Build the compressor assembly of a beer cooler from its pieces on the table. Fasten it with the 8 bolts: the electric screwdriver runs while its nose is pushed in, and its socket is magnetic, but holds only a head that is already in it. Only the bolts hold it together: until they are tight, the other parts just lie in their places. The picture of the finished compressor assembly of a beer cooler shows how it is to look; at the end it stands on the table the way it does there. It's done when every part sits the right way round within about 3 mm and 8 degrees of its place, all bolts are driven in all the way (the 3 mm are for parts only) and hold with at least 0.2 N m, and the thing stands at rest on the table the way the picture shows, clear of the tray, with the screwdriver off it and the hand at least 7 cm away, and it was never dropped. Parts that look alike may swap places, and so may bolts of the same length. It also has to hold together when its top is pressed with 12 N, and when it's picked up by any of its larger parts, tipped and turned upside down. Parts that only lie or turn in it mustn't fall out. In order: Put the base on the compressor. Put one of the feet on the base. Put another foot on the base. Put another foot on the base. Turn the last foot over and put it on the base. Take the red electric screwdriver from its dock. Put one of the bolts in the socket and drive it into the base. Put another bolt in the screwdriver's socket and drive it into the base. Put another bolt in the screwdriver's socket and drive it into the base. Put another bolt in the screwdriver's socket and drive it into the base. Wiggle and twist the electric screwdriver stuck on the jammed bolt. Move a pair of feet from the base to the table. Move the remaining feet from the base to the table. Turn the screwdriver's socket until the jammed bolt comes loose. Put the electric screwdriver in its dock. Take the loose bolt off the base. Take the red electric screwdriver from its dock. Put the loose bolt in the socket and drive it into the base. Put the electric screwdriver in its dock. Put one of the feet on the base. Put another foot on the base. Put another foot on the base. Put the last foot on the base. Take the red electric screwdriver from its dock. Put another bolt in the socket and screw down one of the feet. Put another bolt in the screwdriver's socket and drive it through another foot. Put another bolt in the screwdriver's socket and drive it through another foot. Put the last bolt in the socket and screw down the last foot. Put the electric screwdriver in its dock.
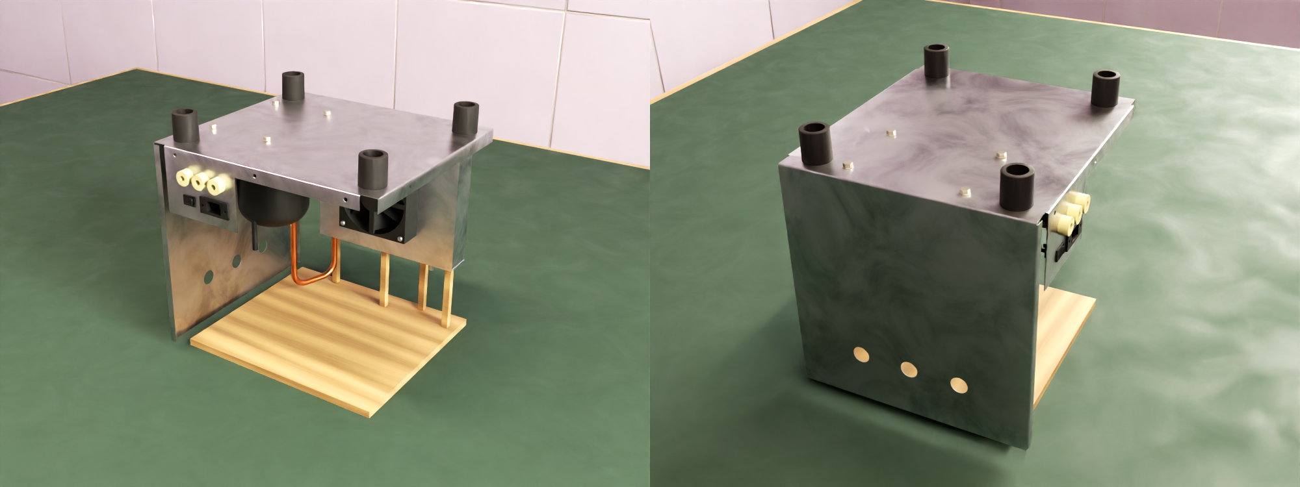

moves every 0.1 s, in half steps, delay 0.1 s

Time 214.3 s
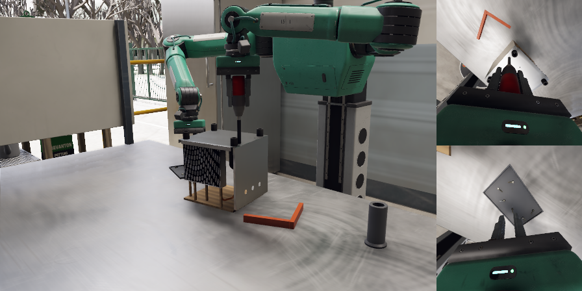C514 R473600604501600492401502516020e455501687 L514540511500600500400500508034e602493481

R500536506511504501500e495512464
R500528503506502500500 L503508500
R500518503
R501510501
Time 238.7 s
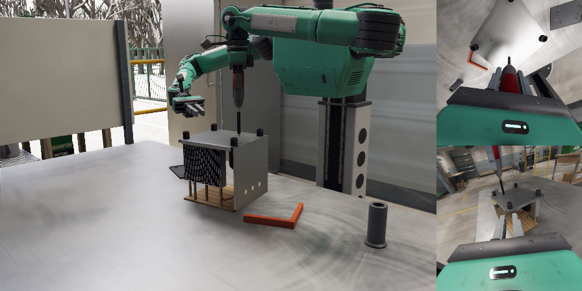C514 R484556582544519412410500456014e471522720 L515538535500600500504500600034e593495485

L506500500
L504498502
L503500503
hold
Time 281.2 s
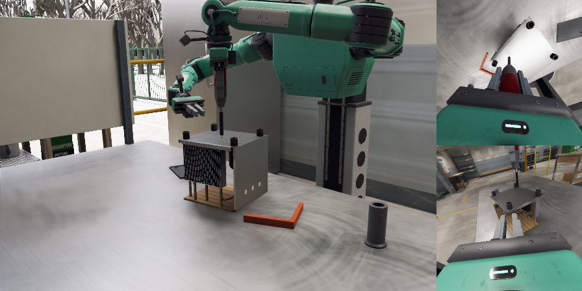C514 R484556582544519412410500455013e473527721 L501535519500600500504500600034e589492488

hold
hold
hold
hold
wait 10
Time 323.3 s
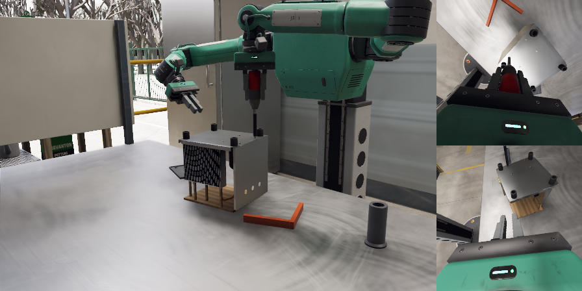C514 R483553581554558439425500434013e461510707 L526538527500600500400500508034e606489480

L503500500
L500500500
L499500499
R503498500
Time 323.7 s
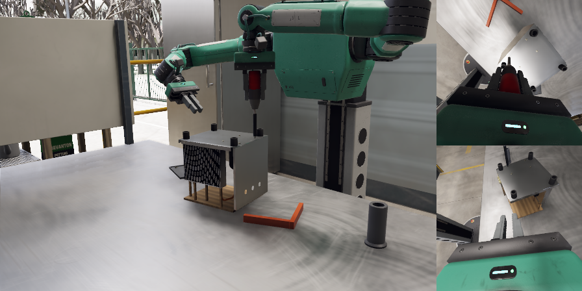C514 R483553581554558439425500433013e461510707 L526538527501600499400501508034e606489481

L502498496
hold
L504500496
L506500497499498501500
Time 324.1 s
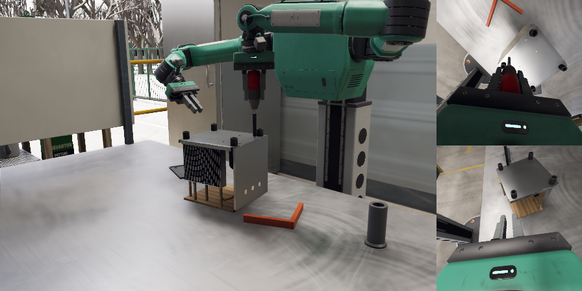C514 R483553581554558439425500434013e461510707 L525538527501600500400501508034e606489480

L506500500
hold
hold
hold
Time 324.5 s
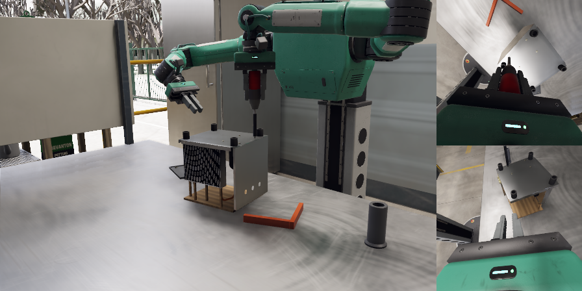C514 R483553581554558439425500433013e461510707 L526538527500600500400500507034e606489480

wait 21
L504498502
L503500503
hold
L500500500
hold
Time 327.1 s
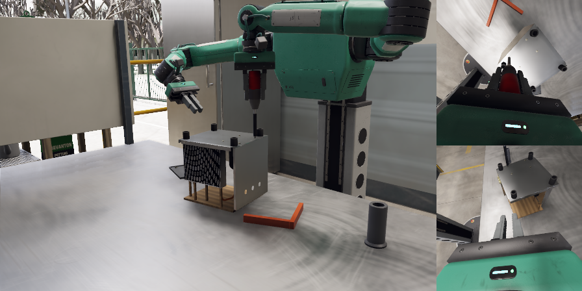C514 R483553581554558439425500433013e461510707 L526538527500600499400500507034e606489481

L501500499
L503500497
hold
L504502499
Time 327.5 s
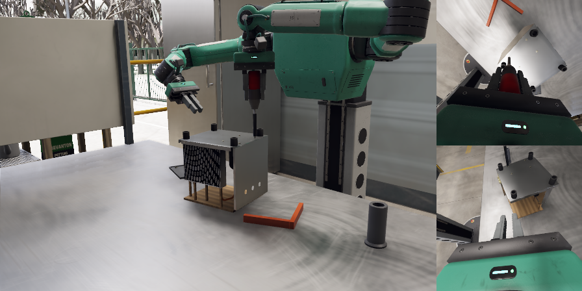C514 R483553581554558439425500434013e461510707 L526538527500600500400500507034e606489480

L506502500
hold
L503500500
hold
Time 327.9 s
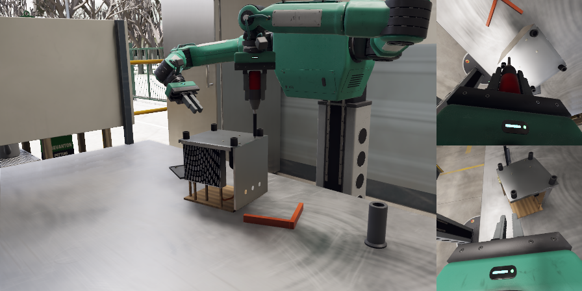C514 R483553581554558439425500434013e461510707 L526538527500600500400500507034e606489480

hold
L503502500
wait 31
L503504500
hold
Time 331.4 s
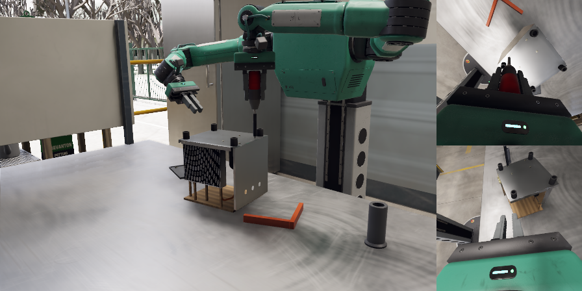C514 R483553581554558439425500433013e461510707 L526538527500600500400500507034e606489480

L503506500
L503508500
L503508500
L503508500
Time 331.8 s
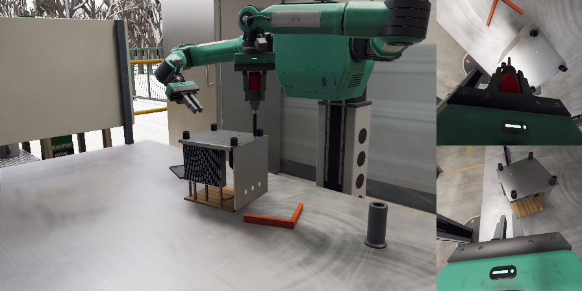C514 R483553581554558439425500433013e461510707 L526539527500600500400500507034e606490480

hold
hold
hold
hold
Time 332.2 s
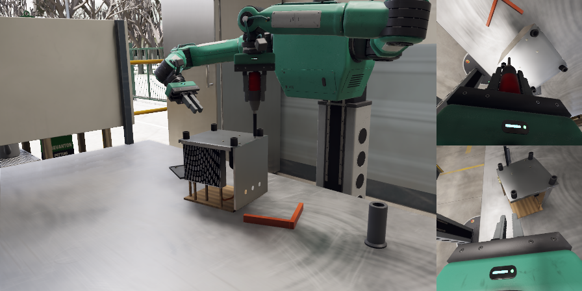C514 R483553581554558439425500433013e461510707 L526539527500600500400500507034e606490480

hold
hold
hold
hold
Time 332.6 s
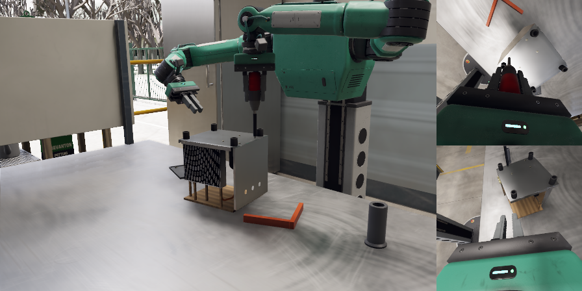C514 R483553581554558439425500433013e461510707 L526539527500600500400500507034e606490480

hold
hold
Le492568500
hold
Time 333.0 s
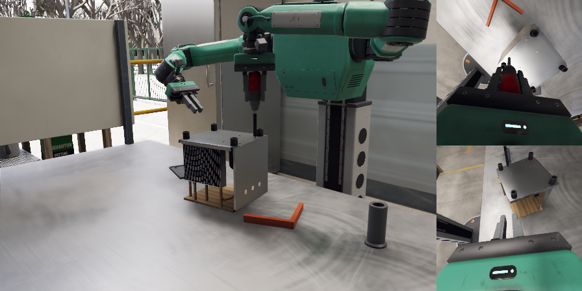C514 R483553581554558439425500434013e461511707 L526539527500600499400500507034e605494480

hold
L501508499
L503506500
hold
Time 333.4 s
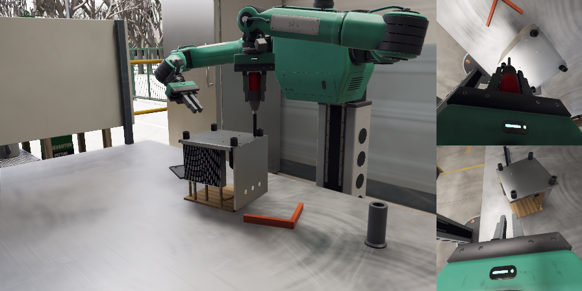C514 R483553581554558439425500434013e461512707 L526539527500600500400500507034e605498480

L503508500
hold
hold
hold
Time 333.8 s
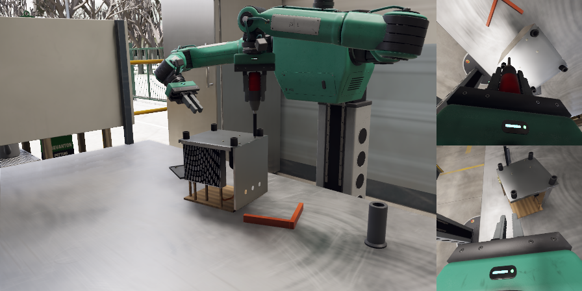C514 R483553581554558439425500434013e461512707 L526539527500600500400500507034e605498480

hold
hold
hold
hold
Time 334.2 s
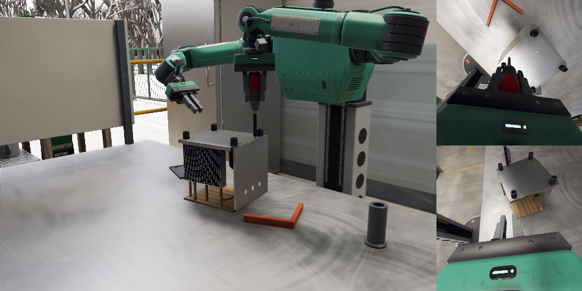C514 R483553581554558439425500434013e461512707 L526539527500600500400500507034e605498480

hold
hold
hold
hold
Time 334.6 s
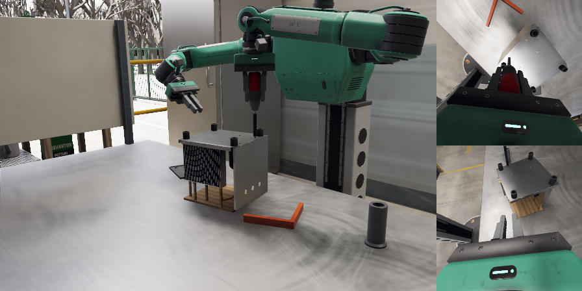C514 R483553581554558439425500434013e461512707 L526539527500600500400500507034e605498480

L501506501
hold
L500508500
L501506499
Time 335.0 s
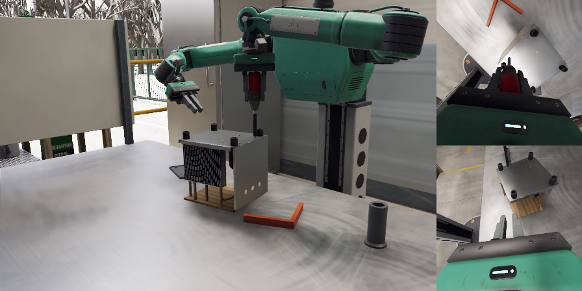C514 R483553581554558439425500434013e461512707 L526539527501600499400501507034e605497480

L503506497
hold
L504508499
hold
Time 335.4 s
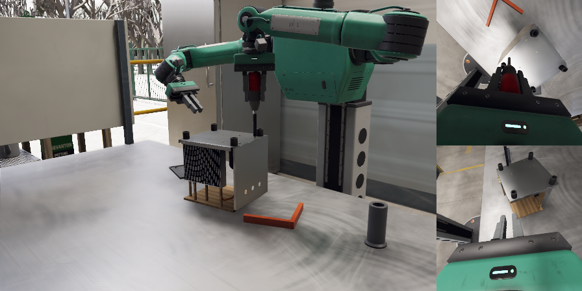C514 R483553581554558439425500434013e461512707 L526539527500600500400500507034e605498480

hold
hold
hold
hold
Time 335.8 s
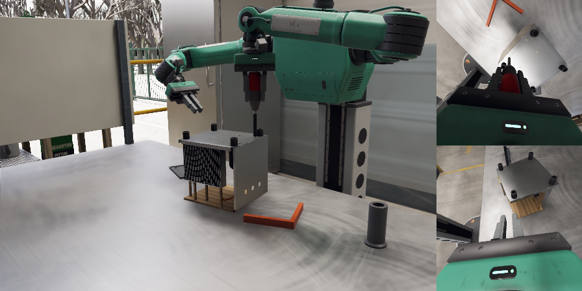C514 R483553581554558439425500434013e461512707 L526539527500600500400500507034e605498480

L503506500
hold
hold
hold
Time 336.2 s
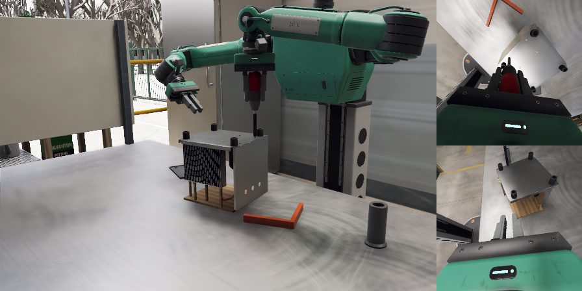C514 R483553581554558439425500434013e461512707 L526539527500600500400500507034e605498480

hold
hold
hold
L500508500
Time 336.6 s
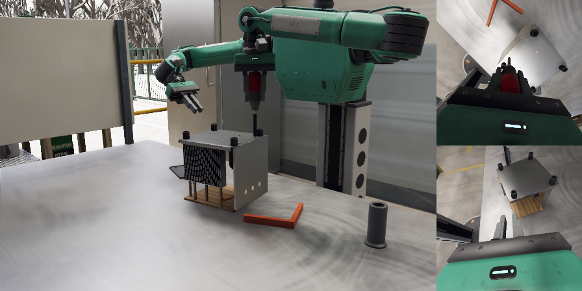C514 R483553581554558439425500434013e461512707 L526539527500600500400500507034e605498480

hold
hold
L501506499
hold
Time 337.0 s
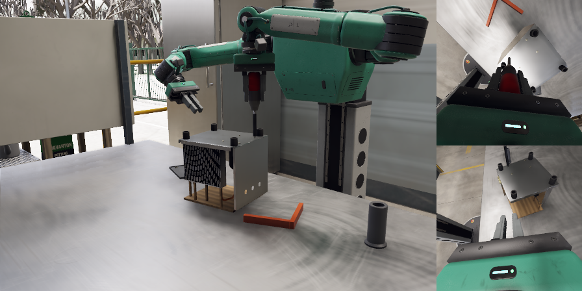C514 R483553581554558439425500434013e461512707 L526539527501600500400501507034e605498480

L503508497
L504508499
L504506499
L504506499
